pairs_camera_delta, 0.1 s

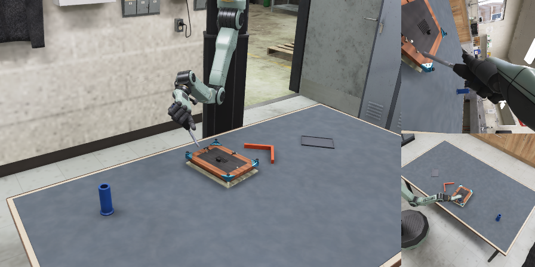R -124 -27 1576, -55 82 -14, 44 15 -88, 0, tips 81 114 94, 28 40 87, 7 37 71, -16 37 60. Base. Camera 836, 1 -90 -44

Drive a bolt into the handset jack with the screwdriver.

position x=-6 y=+5 z=+19 rotation rx=+2.5 ry=+7.8 rz=-3.4 thumb thumb_x=-2 thumb_y=+0 thumb_z=+1 index index_x=+0 index_y=+1 index_z=-7 middle middle_x=+0 middle_y=+4 middle_z=-2 ring ring_x=+0 ring_y=+2 ring_z=-2 | base forward=+0 left=+0 turn_left=+0.0
